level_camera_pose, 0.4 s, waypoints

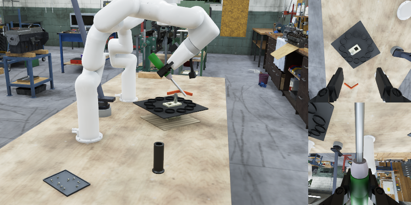R 48 251 1287, -66 70 27, -33 5 -94, 29. L 65 122 1536, 0 100 0, -100 0 3, 65. Camera 596, 1 29 96, 100 -2 0
R512563572434570527467505406029 L516531634500600500400500503065

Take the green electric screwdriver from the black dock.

R513564590446554564432516429000 L517533633500600499400500503065
